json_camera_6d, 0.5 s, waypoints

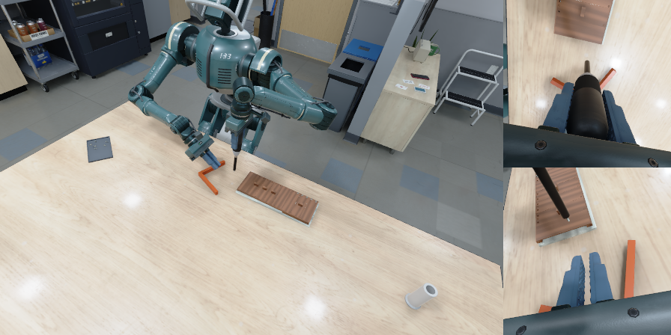R -142 -9 1071, 65 74 20, -52 62 -59, 8. L -51 -89 953, -12 69 71, -47 59 -65, 32. Base. Camera 1612, 9 -70 -71
{"right": {"position": [-0.142, -0.009, 1.071], "rotation": [0.554, -0.277, -0.785, -0.525, 0.616, -0.587], "gripper": 0.008}, "left": {"position": [-0.051, -0.089, 0.953], "rotation": [0.874, 0.416, -0.253, -0.471, 0.592, -0.654], "gripper": 0.032}, "base": [0.000, 0.000, 0.000]}

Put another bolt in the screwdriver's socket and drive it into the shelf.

{"right": {"position": [-0.246, -0.046, 1.078], "rotation": [0.237, 0.180, -0.955, -0.775, 0.628, -0.074], "gripper": 0.009}, "left": {"position": [0.058, -0.073, 0.949], "rotation": [0.868, 0.414, -0.275, -0.485, 0.586, -0.649], "gripper": 0.000}, "base": [0.000, 0.000, 0.000]}
